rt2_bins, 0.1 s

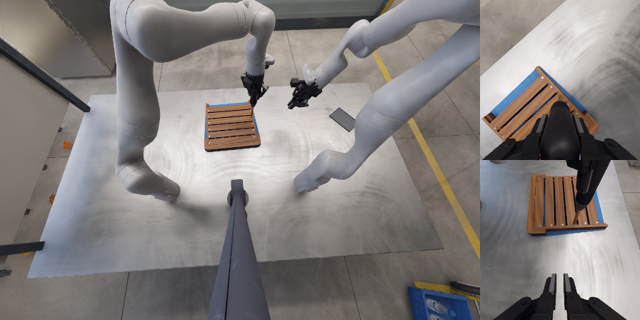R 402 -283 192, 0 43 -90, 100 0 0, 10. L 454 -104 211, 8 -6 -99, -65 -76 -1, 36. Camera -104 -3 800, 36 -2 -93, -6 -100 0

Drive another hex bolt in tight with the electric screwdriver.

0 128 128 128 128 128 128 227 129 128 128 128 128 128 185
